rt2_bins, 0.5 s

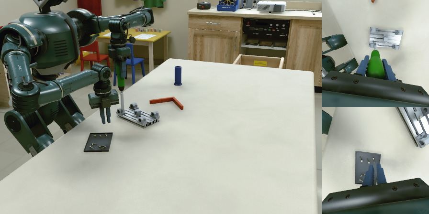R 369 -141 78, -2 7 -100, 73 68 4, 10. L 348 42 218, 0 0 -100, 87 -50 0, 36. Base. Camera 1052 -1245 682, -34 85 -39, 93 37 -1

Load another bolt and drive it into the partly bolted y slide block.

0 128 125 99 117 125 134 232 128 128 128 128 128 128 194 128 128 128
